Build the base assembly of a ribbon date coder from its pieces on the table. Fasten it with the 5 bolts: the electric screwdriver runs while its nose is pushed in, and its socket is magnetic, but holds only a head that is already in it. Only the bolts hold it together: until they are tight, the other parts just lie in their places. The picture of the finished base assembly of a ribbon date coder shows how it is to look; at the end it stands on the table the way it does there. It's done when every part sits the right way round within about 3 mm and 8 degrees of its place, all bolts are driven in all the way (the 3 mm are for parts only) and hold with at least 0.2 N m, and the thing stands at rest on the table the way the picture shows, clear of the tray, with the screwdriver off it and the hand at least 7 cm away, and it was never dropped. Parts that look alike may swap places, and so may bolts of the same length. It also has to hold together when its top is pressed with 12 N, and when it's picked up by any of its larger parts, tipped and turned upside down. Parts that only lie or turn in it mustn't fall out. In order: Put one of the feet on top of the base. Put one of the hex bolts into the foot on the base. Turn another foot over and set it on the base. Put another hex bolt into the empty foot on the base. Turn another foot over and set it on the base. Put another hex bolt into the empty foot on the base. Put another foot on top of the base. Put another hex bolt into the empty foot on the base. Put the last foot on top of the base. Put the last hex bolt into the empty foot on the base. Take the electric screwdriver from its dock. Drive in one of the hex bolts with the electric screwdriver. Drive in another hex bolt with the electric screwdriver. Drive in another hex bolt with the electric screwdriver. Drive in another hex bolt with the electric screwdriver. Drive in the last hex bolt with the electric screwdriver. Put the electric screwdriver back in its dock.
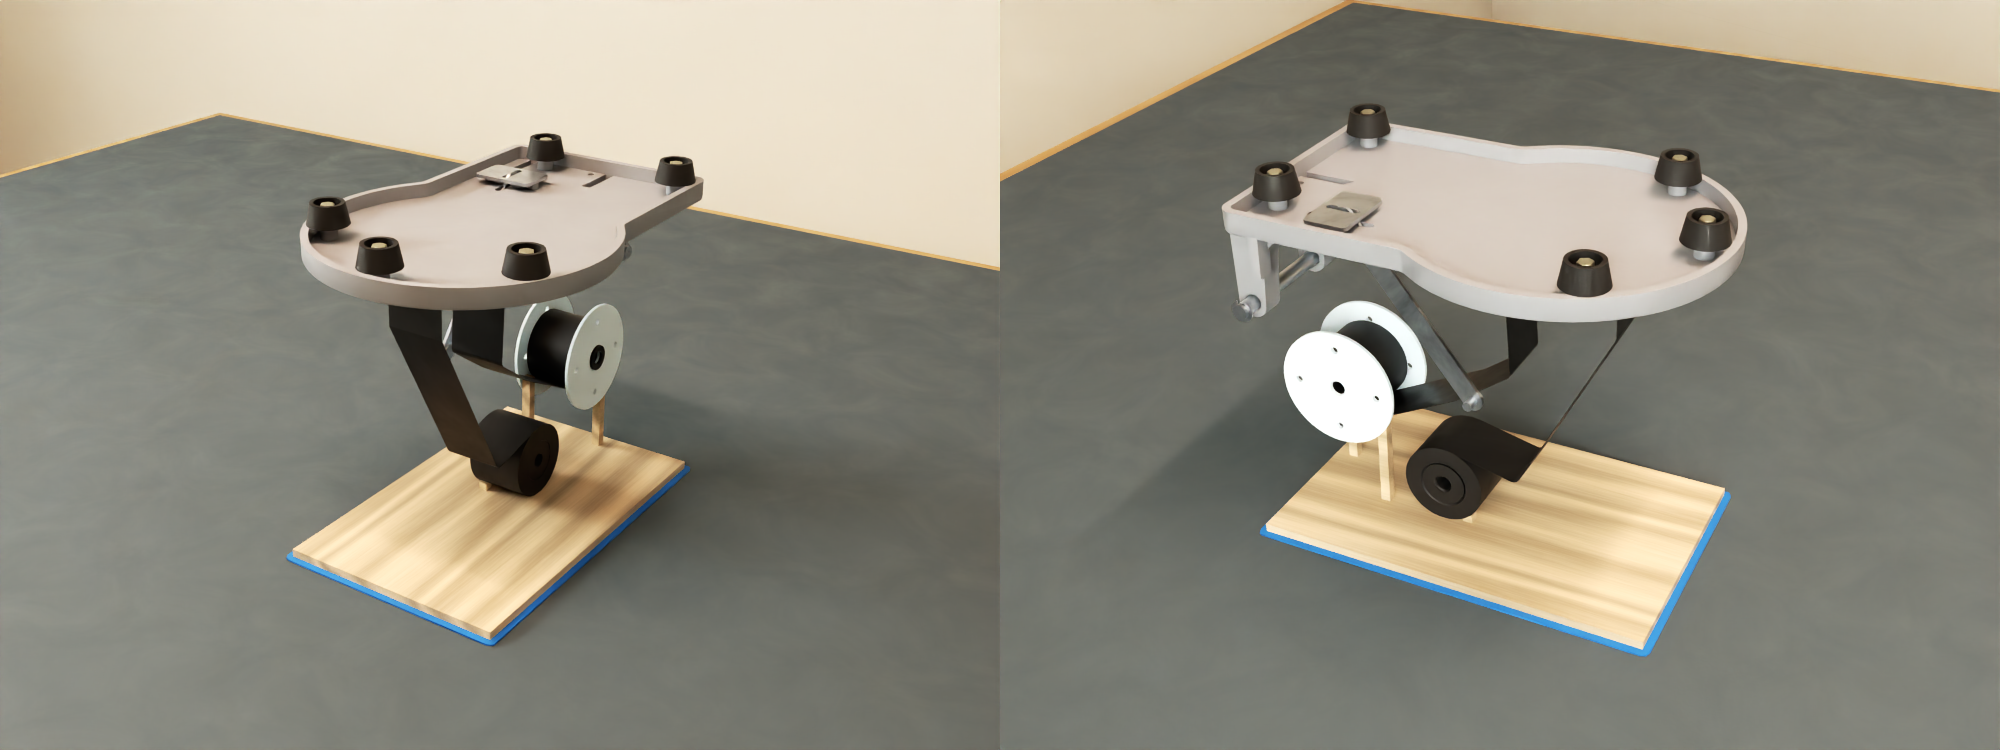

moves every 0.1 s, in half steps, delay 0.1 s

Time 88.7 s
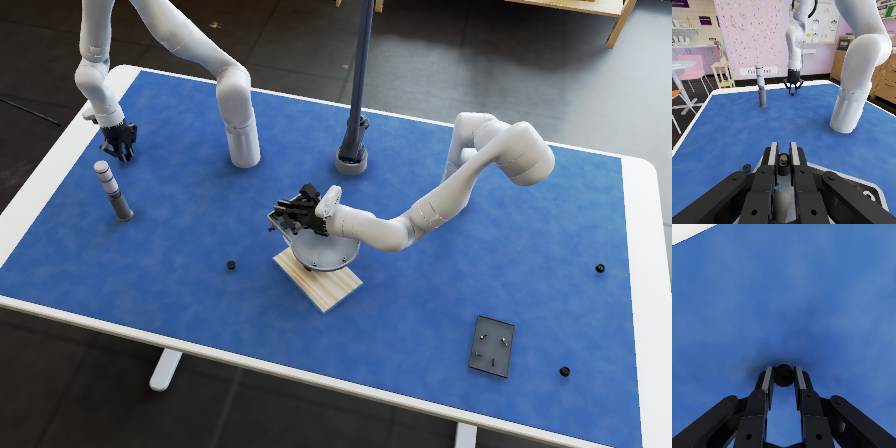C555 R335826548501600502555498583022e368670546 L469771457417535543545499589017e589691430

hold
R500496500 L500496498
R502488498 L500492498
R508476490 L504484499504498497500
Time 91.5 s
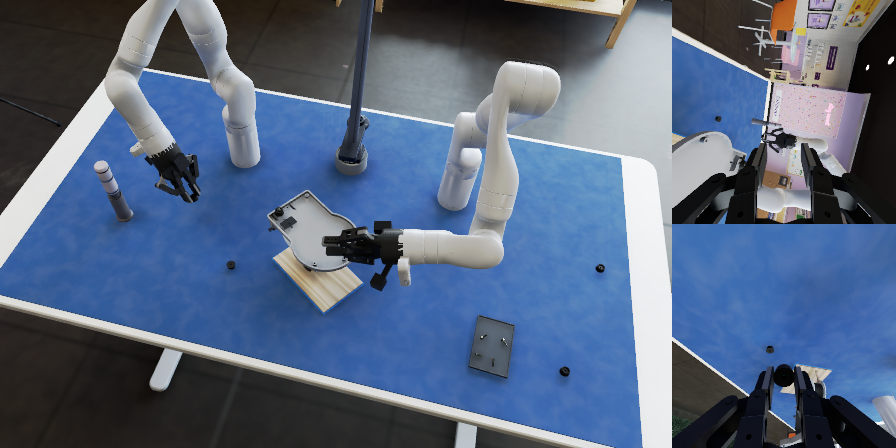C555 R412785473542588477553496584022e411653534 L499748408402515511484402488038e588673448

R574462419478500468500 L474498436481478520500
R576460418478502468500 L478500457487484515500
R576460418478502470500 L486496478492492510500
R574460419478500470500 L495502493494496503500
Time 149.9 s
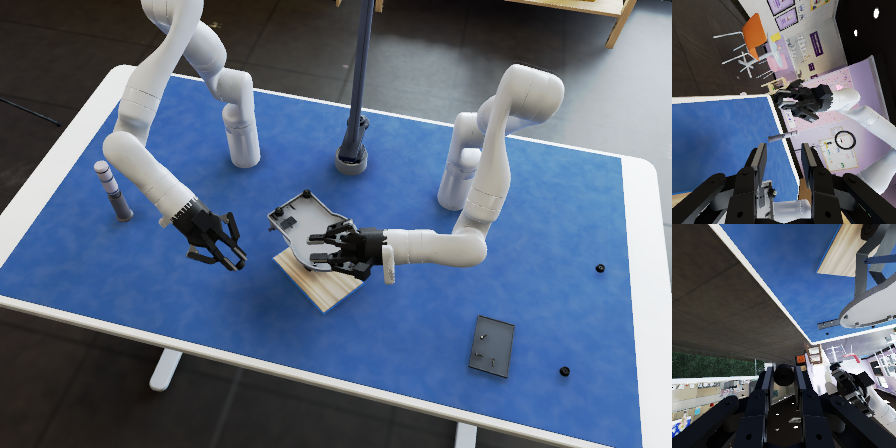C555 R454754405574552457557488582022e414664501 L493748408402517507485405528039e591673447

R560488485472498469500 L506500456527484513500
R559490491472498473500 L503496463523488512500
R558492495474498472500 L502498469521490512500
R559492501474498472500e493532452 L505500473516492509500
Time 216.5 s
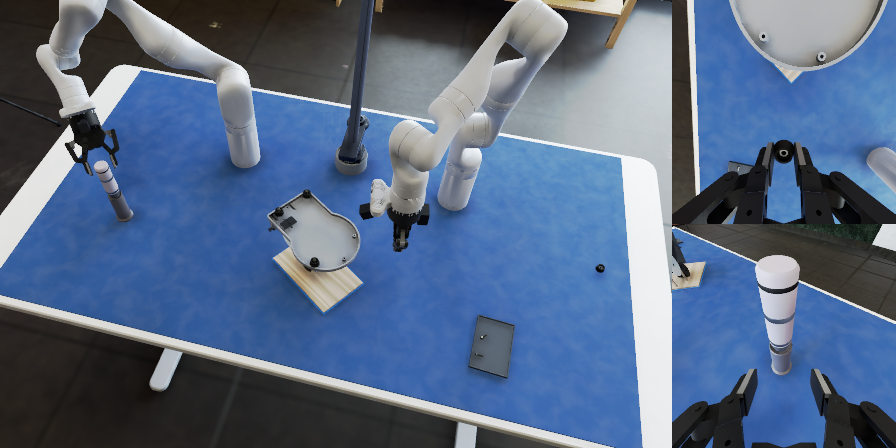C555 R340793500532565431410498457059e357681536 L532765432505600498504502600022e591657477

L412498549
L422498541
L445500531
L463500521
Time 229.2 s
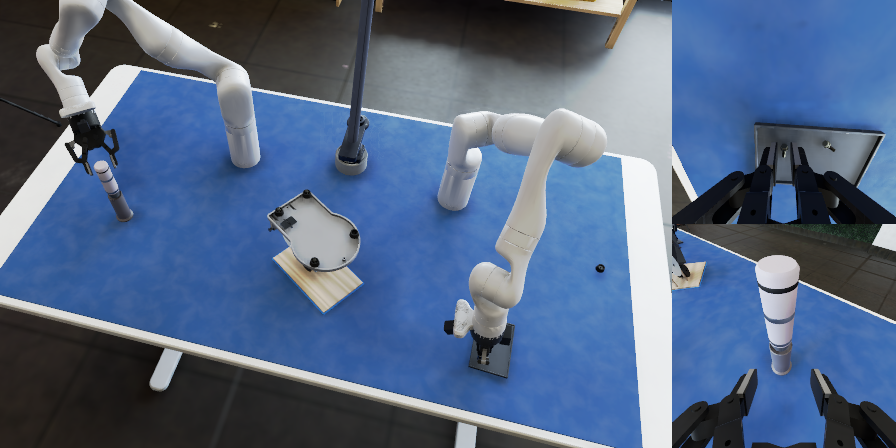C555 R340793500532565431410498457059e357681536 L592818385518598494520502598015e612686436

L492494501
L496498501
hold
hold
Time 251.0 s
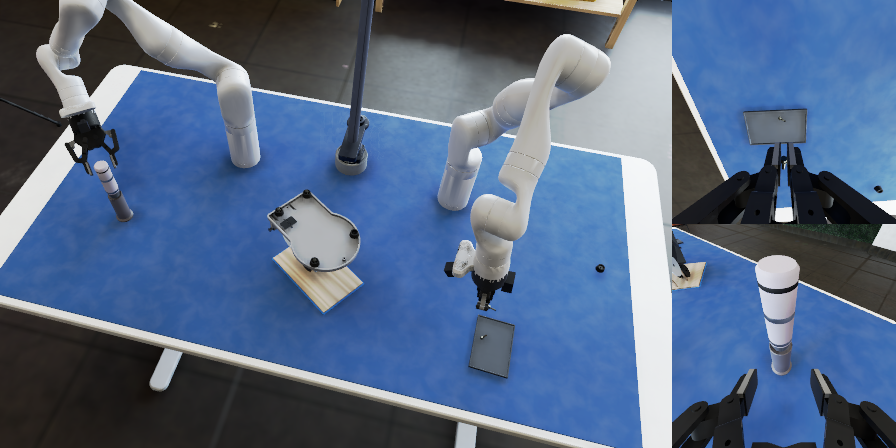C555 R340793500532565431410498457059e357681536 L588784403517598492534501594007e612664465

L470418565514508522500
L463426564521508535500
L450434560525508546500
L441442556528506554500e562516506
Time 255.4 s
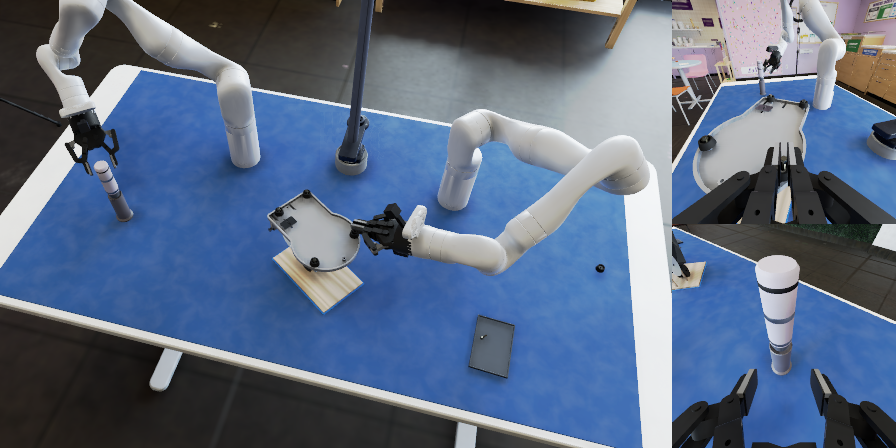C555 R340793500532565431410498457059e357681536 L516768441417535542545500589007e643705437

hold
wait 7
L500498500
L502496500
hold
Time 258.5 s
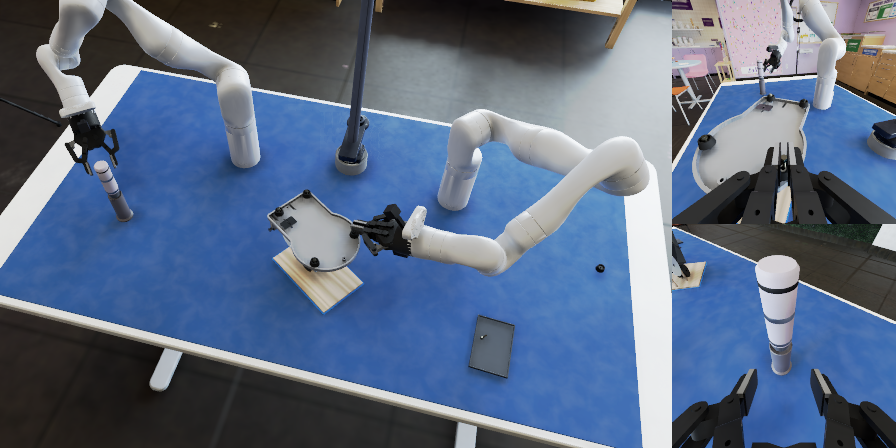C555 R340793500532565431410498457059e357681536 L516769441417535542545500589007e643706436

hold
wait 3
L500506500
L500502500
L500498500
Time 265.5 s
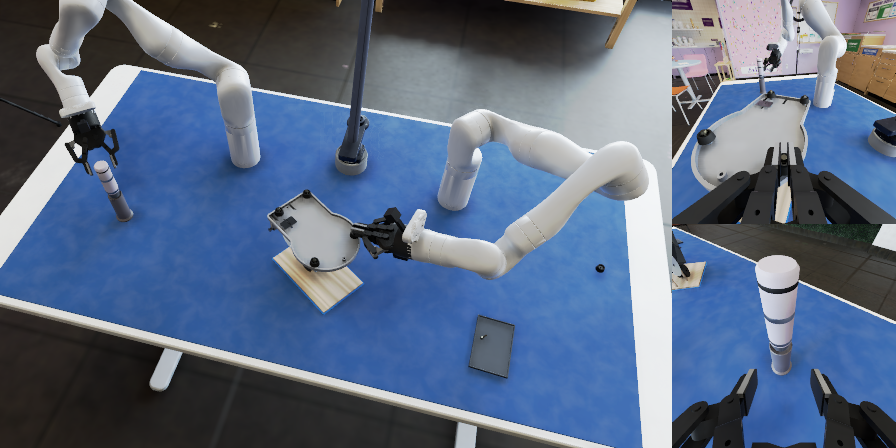C555 R340793500532565431410498457059e357681536 L516771441417535543545500589007e644708435

L498502502
L496502501
L496502499
L497502496
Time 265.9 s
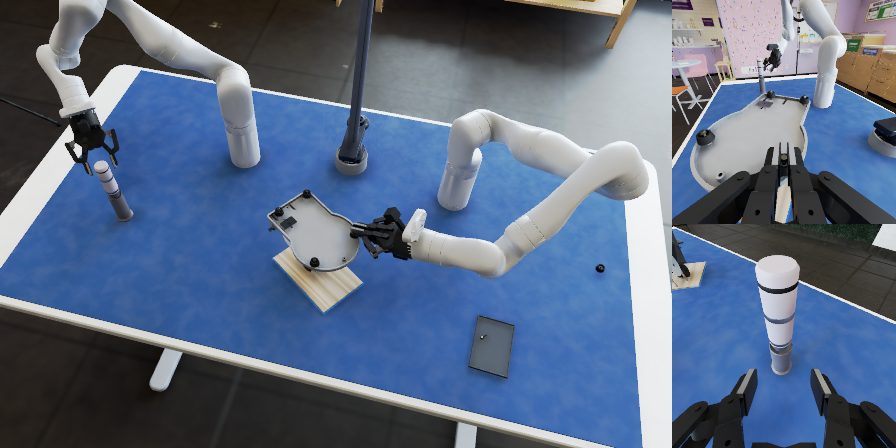C555 R340793500532565431410498457059e357681536 L516771441417535543545500589007e643708435

L501502496
hold
hold
L500502500
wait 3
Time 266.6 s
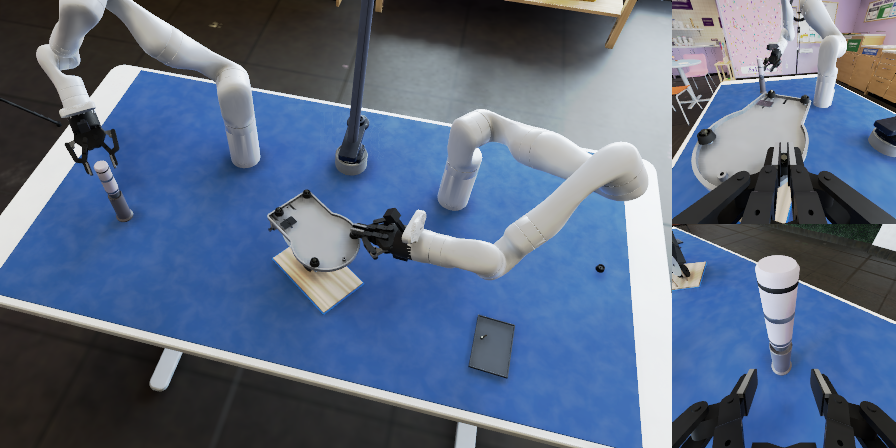C555 R340793500532565431410498457059e357681536 L516771440417535543545500589007e643708435

hold
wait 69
L500500500500500500509
hold
hold
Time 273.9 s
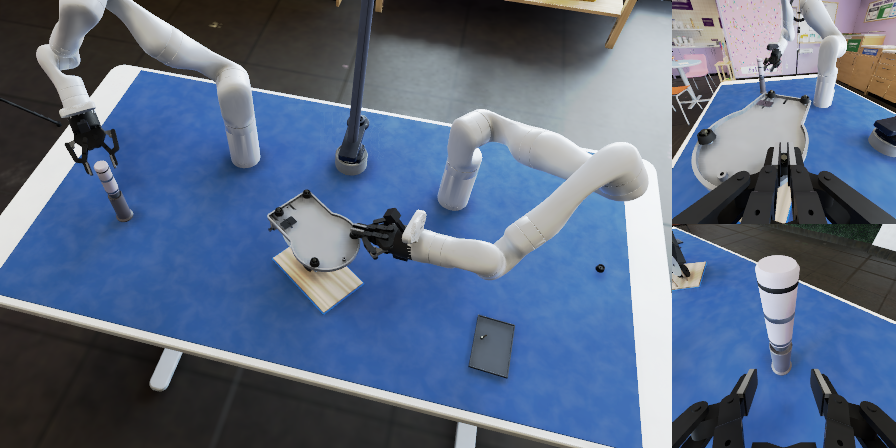C555 R340793500532565431410498457059e357681536 L516771440417535543545500589007e643708435

hold
hold
L500496502
L502490502
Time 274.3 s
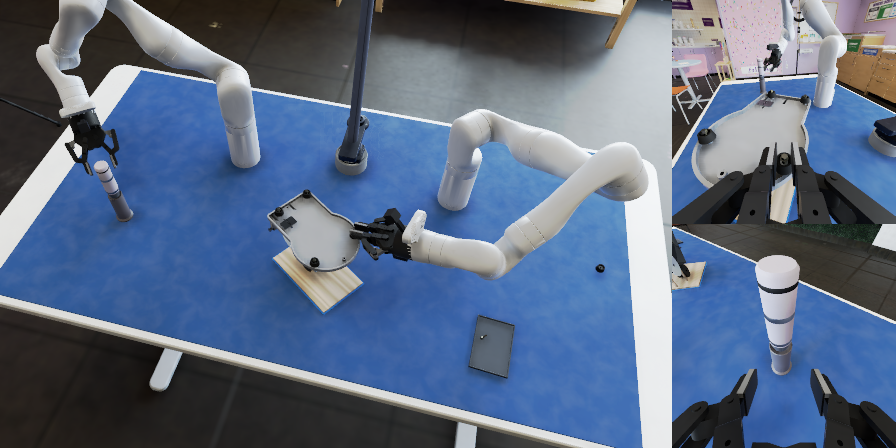C555 R340793500532565431410498457059e357681536 L516771440417535543545500589016e643708435

L513484502500500498500
L527482503499500494523
L552484504498498488500e512442551
L575488508497498484500
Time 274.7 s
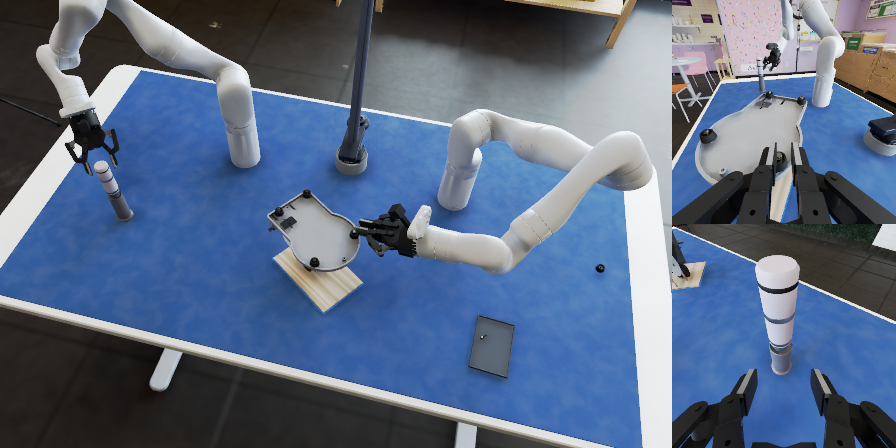C555 R340793500532565431410498457059e357681536 L522767441418539542545498589035e645700442

L593496507496498480500
L601502507496498478500
L609506506496498476500
L613506505496498476500
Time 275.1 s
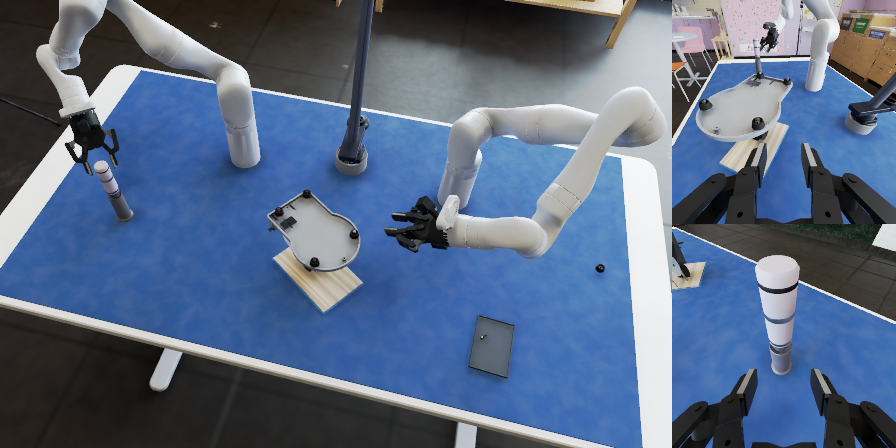C555 R340793500532565431410498457059e357681536 L543767443424552538542495591039e649686460

L613508503496498476500
L613512505496498476500
L611514507496496476500
L609512506496496476500
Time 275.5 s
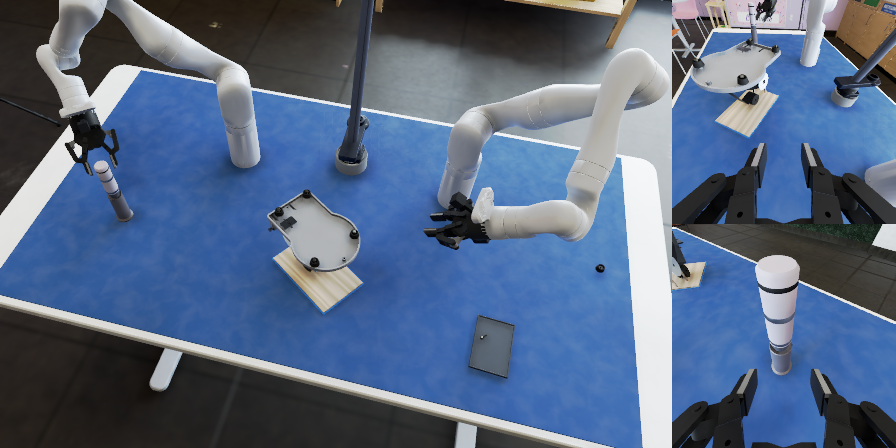C555 R340793500532565431410498457059e357681536 L564768444431564534538492592039e650679472

L609510506496496476500
L613510505496496476500
L615514505496496476500
L613518505496496476500
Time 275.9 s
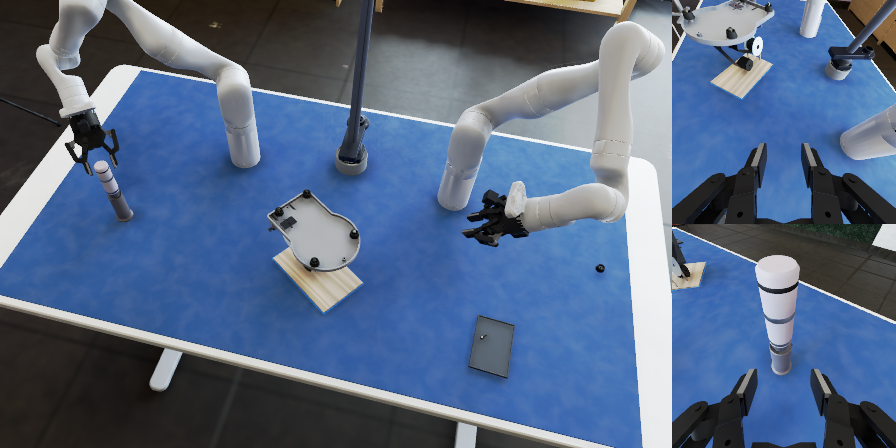C555 R340793500532565431410498457059e357681536 L587770446442576529533489594039e649672485

L611522505494496477500
L611528507494496477500
L611530505493494475500
L611534505493494475500
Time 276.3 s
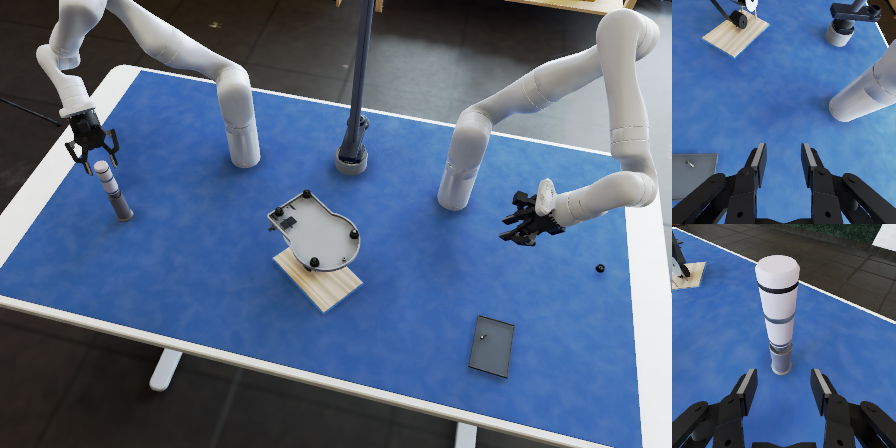C555 R340793500532565431410498457059e357681536 L613776447455587523526488596039e648669495

L611536505494494477500
L613538507492494477500
L611542505492494477500
L607544504492494477500
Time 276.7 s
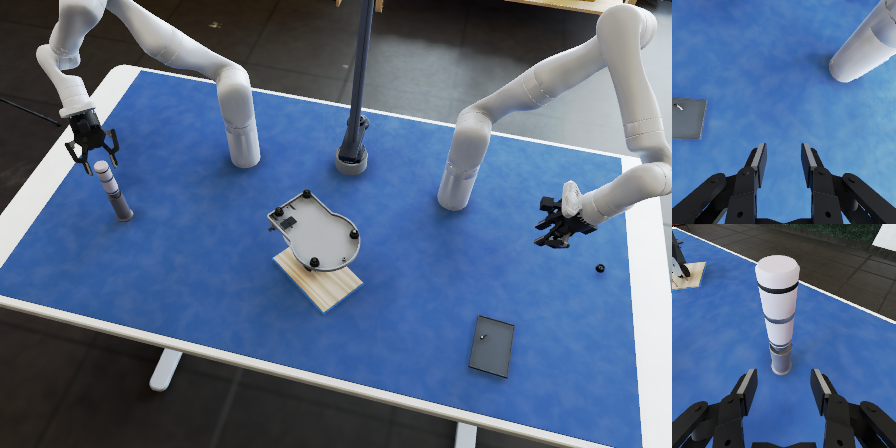C555 R340793500532565431410498457059e357681536 L634783449467593517521490597039e649669499

L602548503492492477500
L602548503492492477500
L599552506490492478500
L597556508490492478500
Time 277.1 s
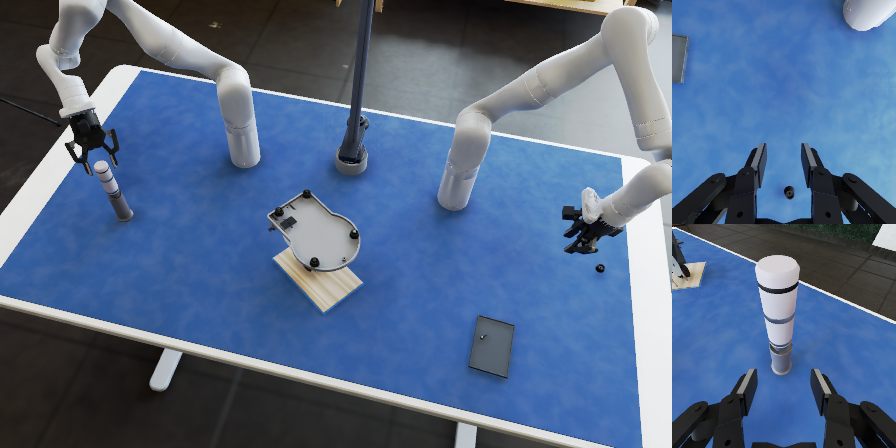C555 R340793500532565431410498457059e357681536 L655792450481598510514493599039e652671501

L593560507490494478500
L591564505490494478500
L582562505490492480500
L569556501490494481500
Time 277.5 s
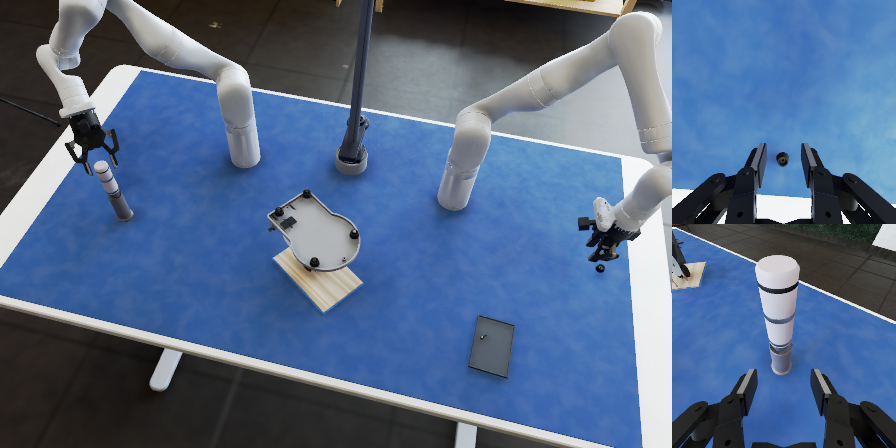C555 R340793500532565431410498457059e357681536 L677807452497600502507498600039e659676503

L553542498493496485500
L535530500494498489500
L518516499
hold
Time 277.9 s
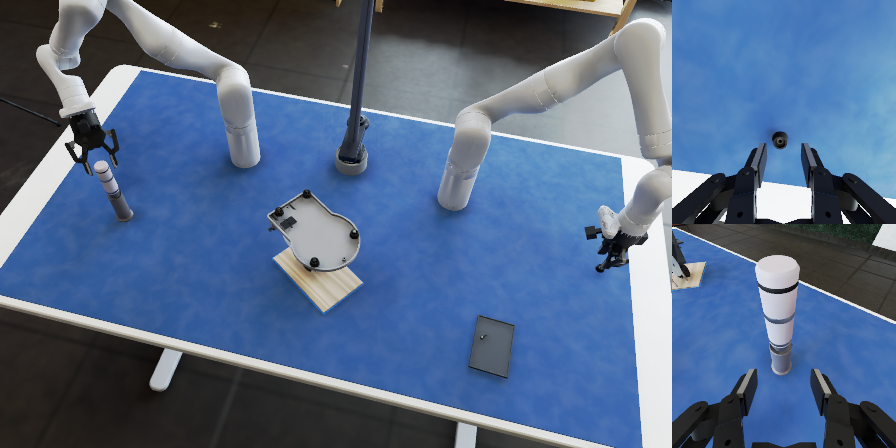C555 R340793500532565431410498457059e357681536 L685813452504600498505502600039e661679502

L502500498500500498500
hold
hold
hold
hold
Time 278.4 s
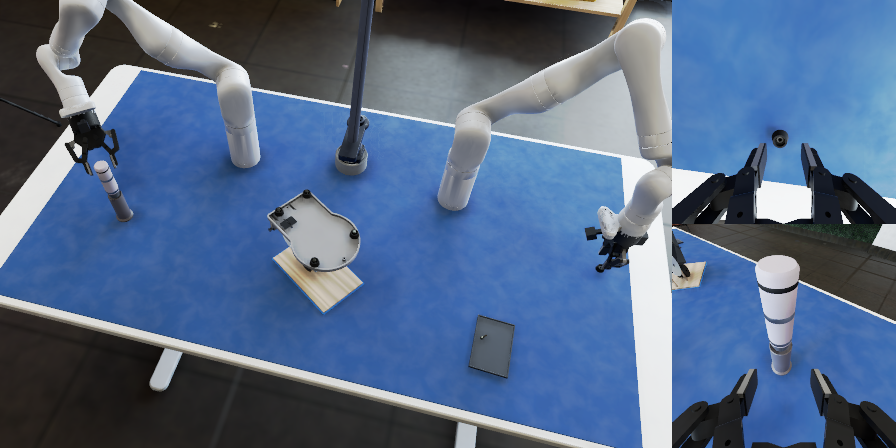C555 R340793500532565431410498457059e357681536 L685814452505600498505502600039e661679502

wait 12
L500506500
L500512498
L501522496
L503526493
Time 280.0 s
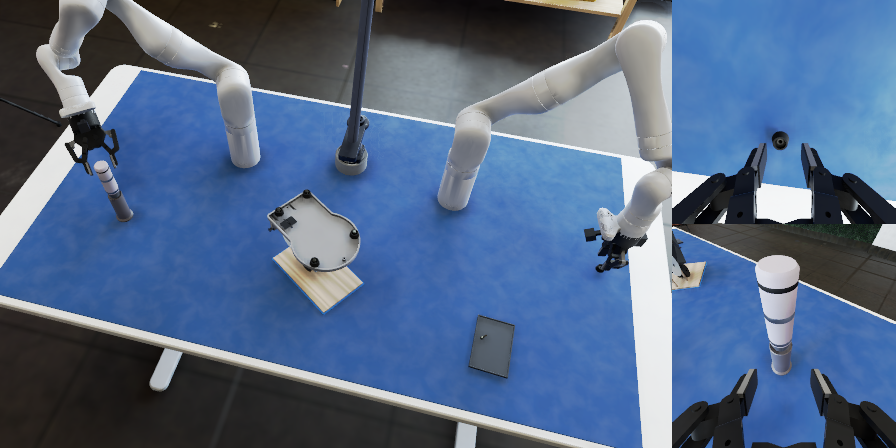C555 R340793500532565431410498457059e357681536 L685815452505600498505502600039e662679501

L501528496
L500524498
L500518500
L500512500
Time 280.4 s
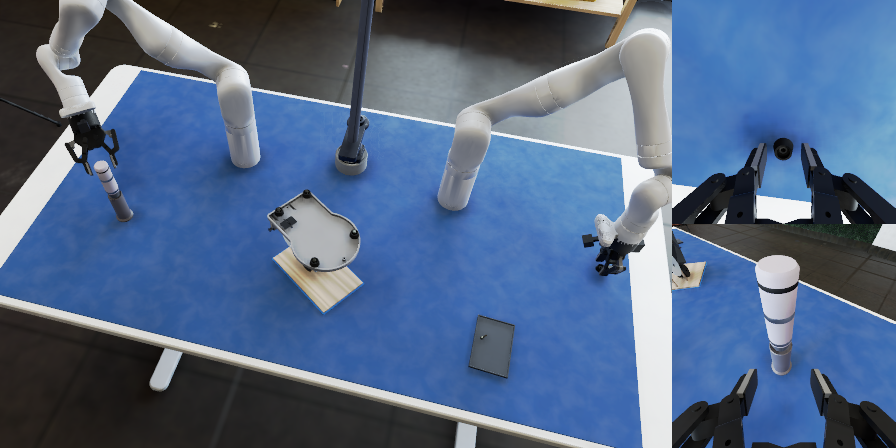C555 R340793500532565431410498457059e357681536 L685821451505600498505502600039e665683498

hold
hold
hold
L502498500500500500461
hold
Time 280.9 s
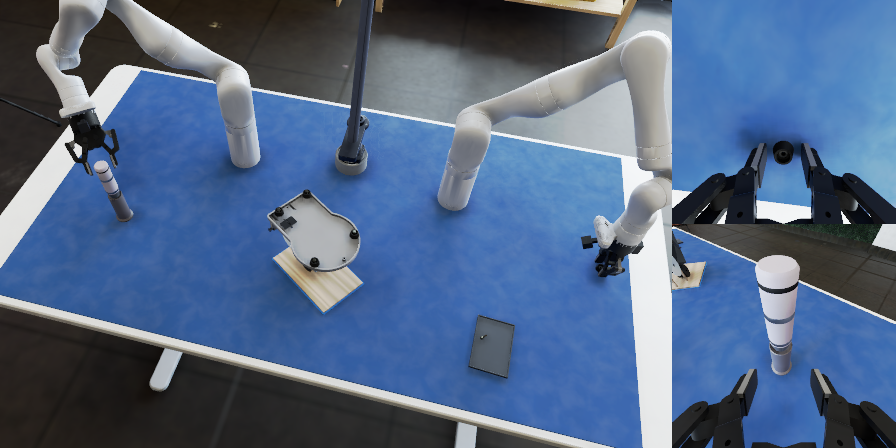C555 R340793500532565431410498457059e357681536 L685822451505600498505502600039e665683498

hold
hold
hold
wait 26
L498494500
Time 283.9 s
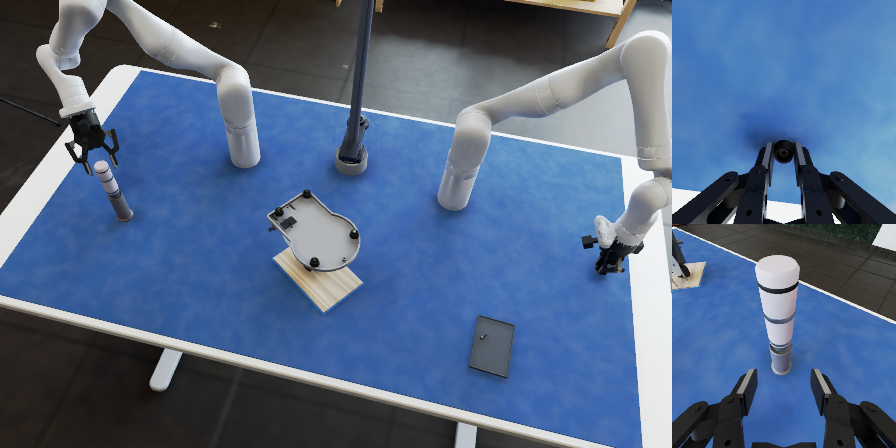C555 R340793500532565431410498457059e357681536 L686822451505600498505502600022e665683498

L496486499
L490470492
L479456486
L463444475
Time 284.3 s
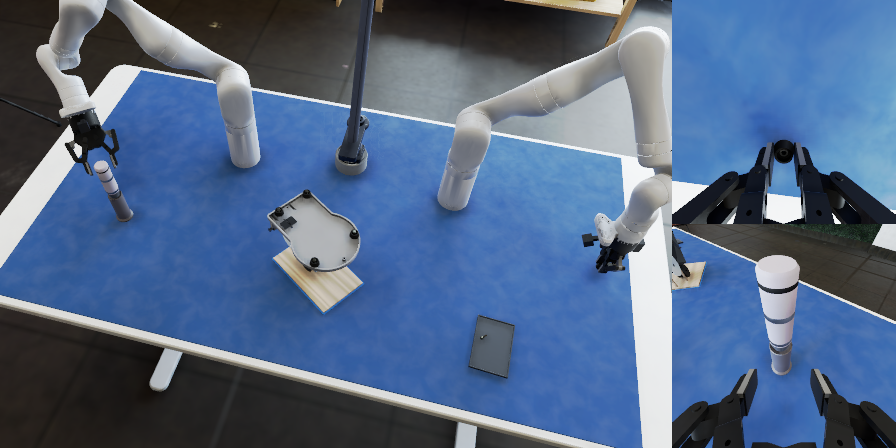C555 R340793500532565431410498457059e357681536 L684817450505600498505502600022e663681499

L449440465
L435438459
L427438457
L423440458
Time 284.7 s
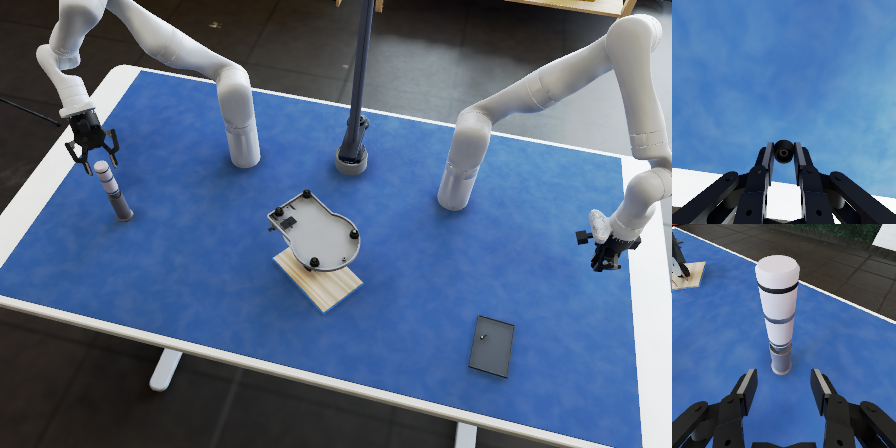C555 R340793500532565431410498457059e357681536 L672804442506600498505502600022e654673497

L421444460
L418444463
L413446461
L411448462
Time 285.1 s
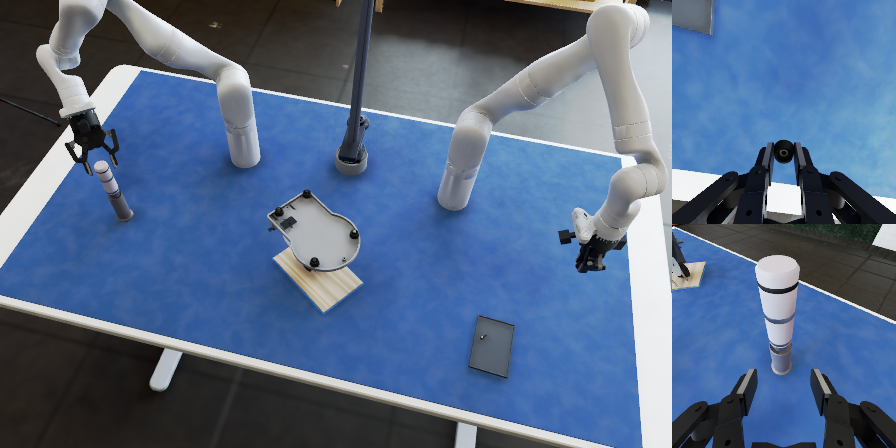C555 R340793500532565431410498457059e357681536 L655792434506600498505502600022e641665495

L409450462
L406454465
L404460467
L405466471
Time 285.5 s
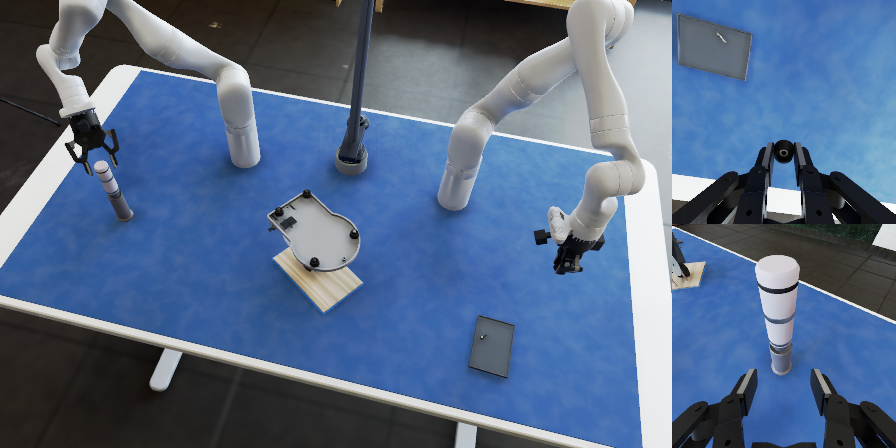C555 R340793500532565431410498457059e357681536 L635782426506600498505502600022e630660492

L405466473
L401468474e470492490
L400470478
L399476481
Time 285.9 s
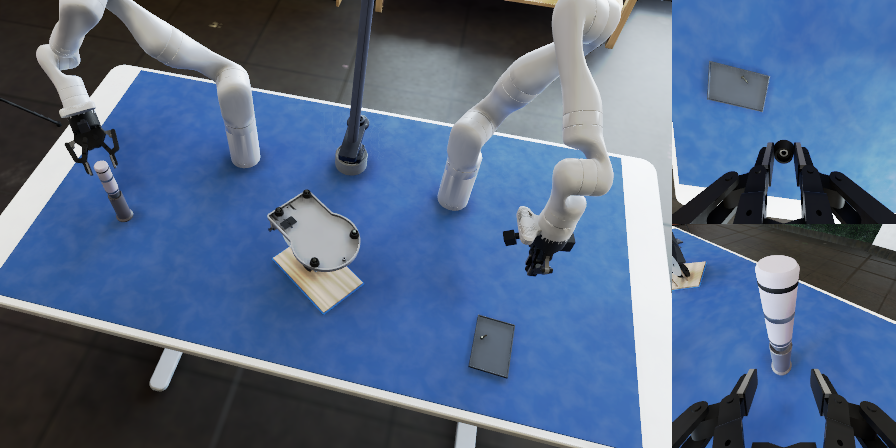C555 R340793500532565431410498457059e357681536 L612774420506600498505502600022e619657489

L397480483
L395482485
L398482487
L398484491
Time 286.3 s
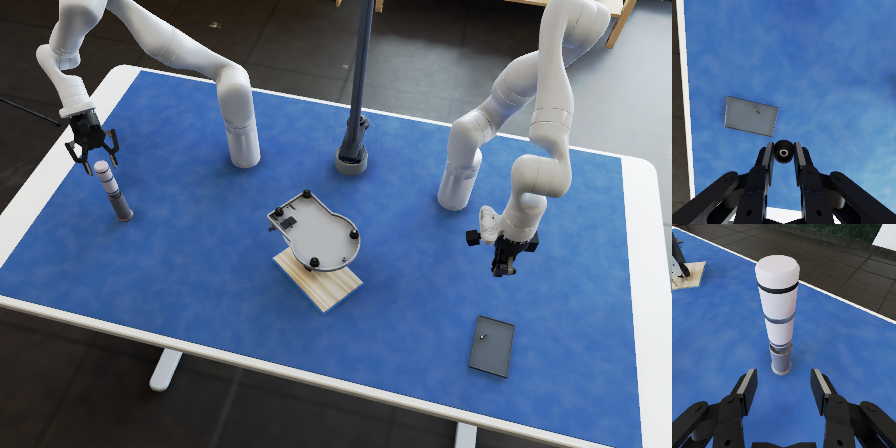C555 R340793500532565431410498457059e357681536 L590769416506600498505502600022e613657485

L399486493
L395488495
L392490500
L391490504
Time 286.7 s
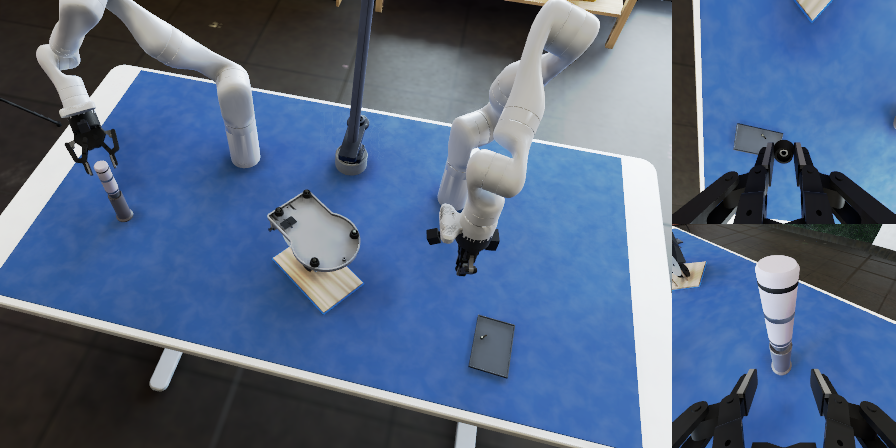C555 R340793500532565431410498457059e357681536 L571767415505600498505502600022e608657480

L391490506
L392492508e466512460
L392496512
L393496516
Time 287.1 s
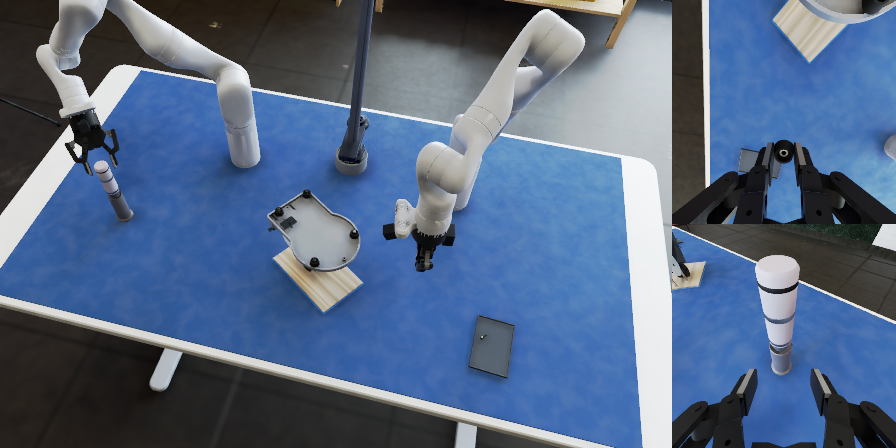C555 R340793500532565431410498457059e357681536 L544765417505600498505502600022e598660469

L391496517
L394496520
L397498524
L405498524
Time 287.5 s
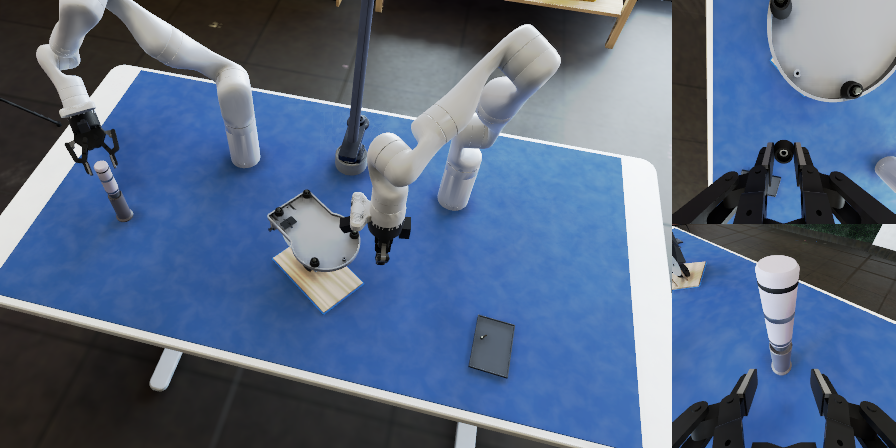C555 R340793500532565431410498457059e357681536 L524764421505600498505502600022e589662464

L421498523
L442500517
L462500513
L481500506
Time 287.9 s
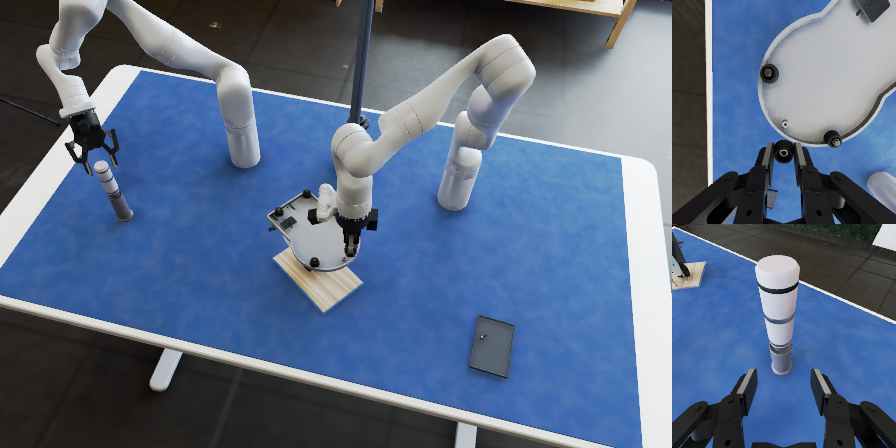C555 R340793500532565431410498457059e357681536 L509764425505600497505502600022e578665460

hold
hold
hold
hold
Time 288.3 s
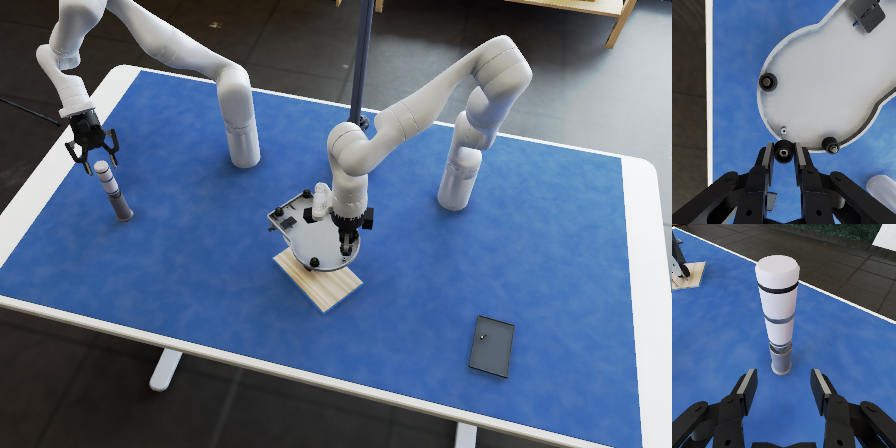C555 R340793500532565431410498457059e357681536 L508764425505600497505502600022e577666460

L500500500
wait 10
L498506500
L498514500
L498524500
L496528501
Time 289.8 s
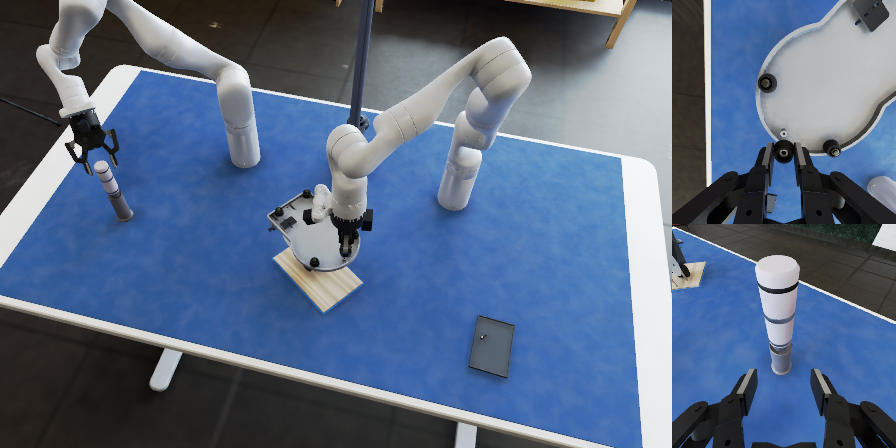C555 R340793500532565431410498457059e357681536 L507766425505600498505502600022e576666459

L494530501
L496526501
L500520500
L502514500
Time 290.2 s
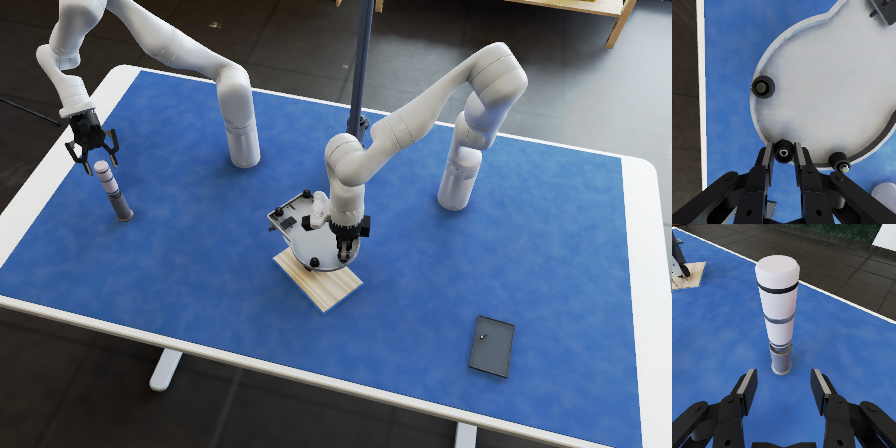C555 R340793500532565431410498457059e357681536 L506772425505600497505502600022e575668457

L502510500
L500506500
hold
hold
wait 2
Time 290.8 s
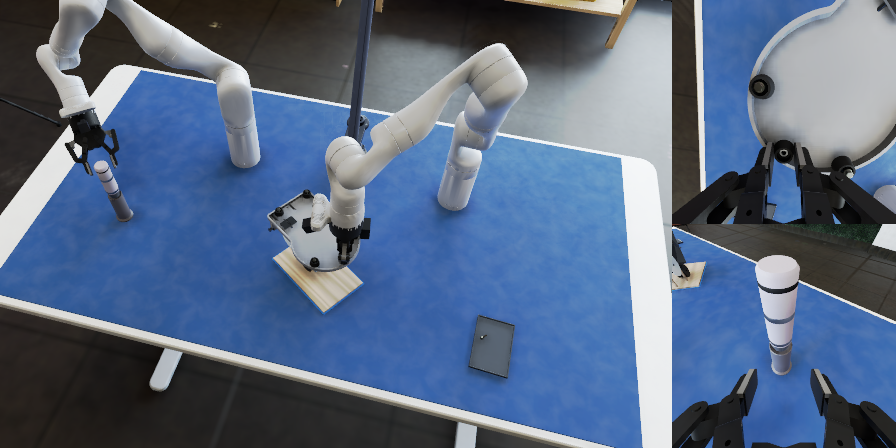C555 R340793500532565431410498457059e357681536 L507774426505600497505502600022e574668456

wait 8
L500502500
hold
hold
hold
hold
L500502500500500500514
L500502500500500500512
hold
hold
hold
L502494500
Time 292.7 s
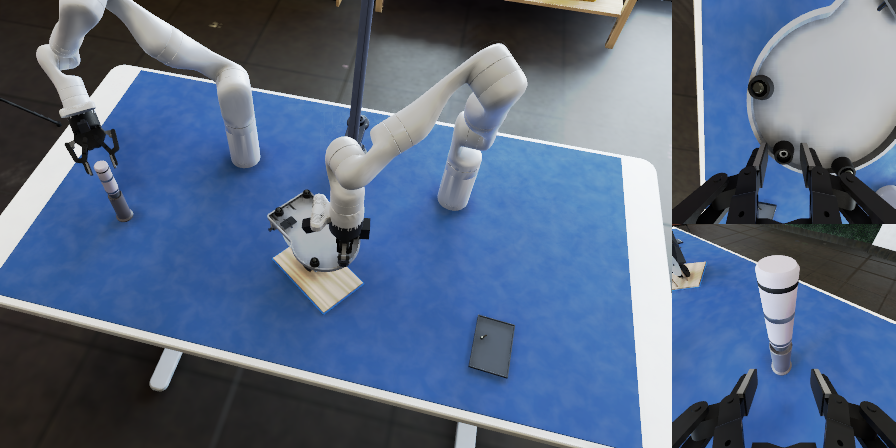C555 R340793500532565431410498457059e357681536 L506774426505600497505502600036e574668456

L504488497500498500500
L513478493500496500500
L526474489502496500480e523494504
L545470481502492498500
